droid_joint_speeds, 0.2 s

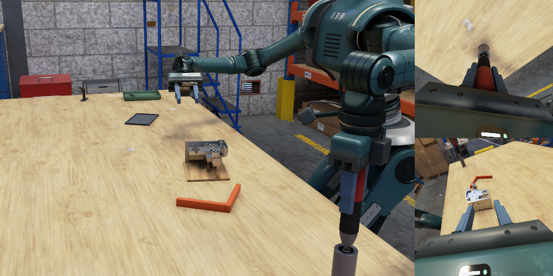R joints 53 32 -51 73 120 -69 105, 535 -55 928, -5 93 -37, 100 6 0, 45. L joints 75 94 -76 64 -88 90 -73, 297 707 937, 0 -1 -100, -68 -73 1, 31. Torso joints 367. Base. Camera 585 1378 1267, -7 -95 -31, -100 7 1

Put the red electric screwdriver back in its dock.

[0.00, 0.00, 0.00, 0.00, 0.00, 0.00, 0.00, 0.59, -0.07, -0.02, -0.08, -0.01, 0.07, -0.13, 0.00, 1.00, 0.000, 0.000, 0.000, 0.00]
